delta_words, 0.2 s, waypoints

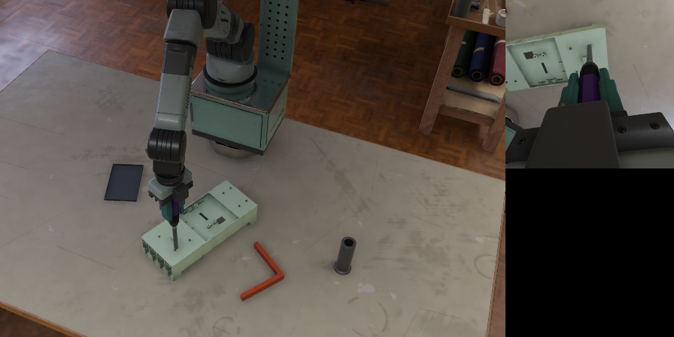R -150 1117 934, 0 100 0, -70 0 -71, 27. Camera 1347, 3 72 70, 100 -4 0

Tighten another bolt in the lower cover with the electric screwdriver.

R left 3 down 6 near 4 close 27
